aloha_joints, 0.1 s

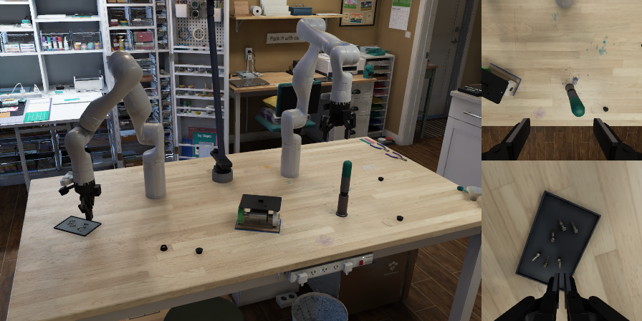R joints -22 39 53 128 -54 39 6, 230 -614 51, 0 0 -100, -94 33 0, 7. L joints -8 11 -12 90 3 79 176, 449 316 332, 1 0 -100, 0 100 0, 85. Camera 1773 -578 891, -86 33 -39, 35 94 1
[-0.136, 0.200, -0.211, 1.563, 0.044, 1.379, 3.064, 1.00, -0.386, 0.686, 0.926, 2.242, -0.949, 0.679, 0.100, 0.08]

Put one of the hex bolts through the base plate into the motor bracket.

[-0.136, 0.200, -0.211, 1.563, 0.044, 1.379, 3.064, 1.00, -0.428, 0.722, 0.873, 2.233, -1.000, 0.653, 0.154, 0.10]
